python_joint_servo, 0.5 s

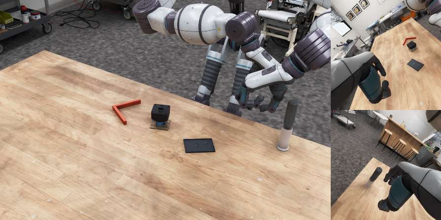R joints 95 -3 -76 84 74 -67 -6, 593 381 1005, -1 -2 -100, 4 100 -2, 66, tips 21 14 154, 33 101 155, 9 101 155. L joints 115 54 -92 64 124 -73 -66, 830 428 1074, 0 0 -100, -34 94 0, 6, tips 24 -39 133, 26 -77 136, 9 -54 93. Torso joints 480. Base. Camera 1772 676 1699, -71 -42 -56, -52 85 3
right.servo_j([1.660, -0.046, -1.322, 1.459, 1.294, -1.169, -0.104])
right.gripper.move(0.066)
right.move_thumb(0.021, 0.014, 0.154)
right.move_index(0.033, 0.101, 0.155)
right.move_middle(0.009, 0.101, 0.155)
left.servo_j([2.005, 0.948, -1.604, 1.110, 2.173, -1.272, -1.149])
left.gripper.move(0.006)
left.move_thumb(0.024, -0.039, 0.133)
left.move_index(0.026, -0.077, 0.136)
left.move_middle(0.009, -0.054, 0.093)
torso.move(0.480)
base.move(0.000, 0.000, 0.000)

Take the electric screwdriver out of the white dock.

right.servo_j([1.810, -0.211, -1.484, 1.294, 1.449, -1.017, -0.088])
right.move_thumb(0.021, 0.015, 0.154)
left.servo_j([2.007, 0.948, -1.603, 1.111, 2.172, -1.272, -1.147])
left.move_index(0.026, -0.078, 0.136)
